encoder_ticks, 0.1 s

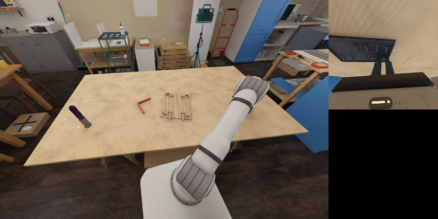R joints 56 58 68 7 21 -11, 517 -660 23, 34 -43 -84, 78 62 0, 11. Torso joints 405. Base. Head -14 48. Camera 0 130 675, 65 -17 -74, -25 -97 0
2685,2707,2821,2130,2292,1928,11,405,0,0,2048,1884,2593

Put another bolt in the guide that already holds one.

2685,2706,2822,2132,2291,1926,11,405,0,0,2048,1884,2593
